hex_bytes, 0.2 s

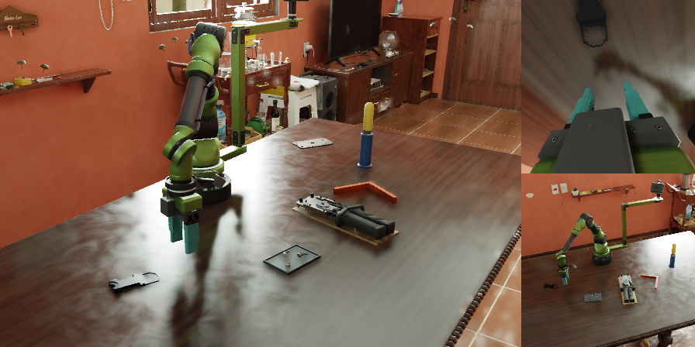R -167 599 1126, 0 100 1, -61 -1 79, 55. Camera 658, 0 36 93, 100 -1 0

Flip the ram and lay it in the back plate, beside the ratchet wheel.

A5A7ED8057F87F18325B9
